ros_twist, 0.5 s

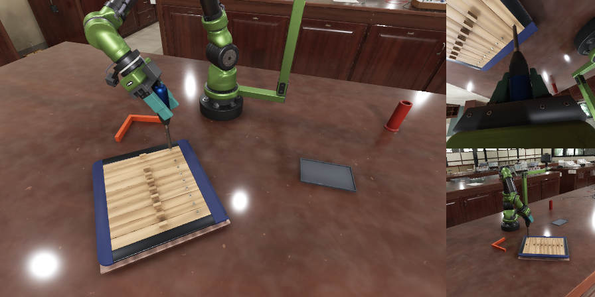R 315 -47 177, -9 57 -82, -99 -14 1, 40. Camera 785 231 508, -72 -20 -66, -29 96 2

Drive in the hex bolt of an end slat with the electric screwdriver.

twist: {linear: {x: 0.002, y: 0.001, z: -0.016}, angular: {x: 0.00, y: 0.00, z: 0.00}}
gripper: {position: 0.030}
